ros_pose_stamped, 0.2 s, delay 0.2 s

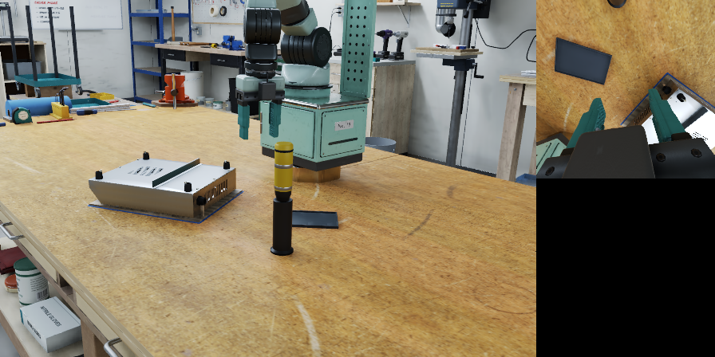R 387 238 979, 0 -4 -100, 97 -26 1, 60. Camera 1094 1133 1217, -61 -74 -29, -78 63 1
pose: {position: {x: 0.3869, y: 0.2378, z: 0.9794}, orientation: {x: 0.792, y: 0.610, z: -0.013, w: 0.014}}
gripper: {position: 0.0605}

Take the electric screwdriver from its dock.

pose: {position: {x: 0.4159, y: 0.3257, z: 1.0017}, orientation: {x: 0.841, y: 0.541, z: -0.001, w: 0.003}}
